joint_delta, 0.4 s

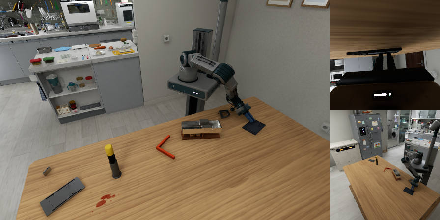R joints -55 81 41 121 13 -80 138, 80 544 22, 26 83 -50, -95 31 0, 11. Torso joints 573. Base. Camera 1205 577 811, -66 -47 -59, -57 82 -2

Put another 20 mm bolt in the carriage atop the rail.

R498506497493496501501500 B500500500
